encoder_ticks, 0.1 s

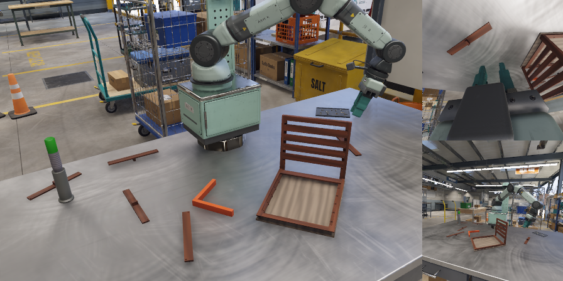R joints -42 57 12 74 -16 72 8, 357 344 163, -17 -33 -93, 77 -63 8, 30. Camera 1164 -625 656, -80 40 -44, 47 88 -6
1575,2696,2190,2890,1869,2868,2143,30

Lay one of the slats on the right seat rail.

1538,2761,2205,2858,1844,2884,2094,30
